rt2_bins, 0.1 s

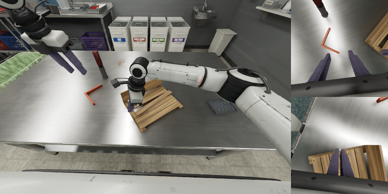R 426 94 75, -5 25 -97, 97 25 1, 6. L 514 329 255, 20 -4 -98, -17 -98 1, 56. Base. Head 2 51. Camera 146 2 526, 63 2 -78, 3 -100 0

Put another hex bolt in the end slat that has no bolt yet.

0 131 123 126 128 128 128 255 128 128 128 128 128 128 143 128 128 128 128 128
